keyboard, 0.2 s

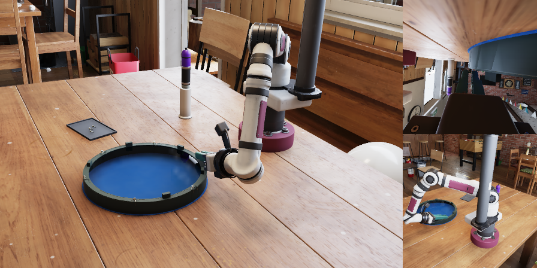R 17 534 1058, -39 33 86, -91 -1 -41, 6. Camera 585, 1 41 91, 100 -3 0

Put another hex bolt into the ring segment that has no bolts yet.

> s1 x6
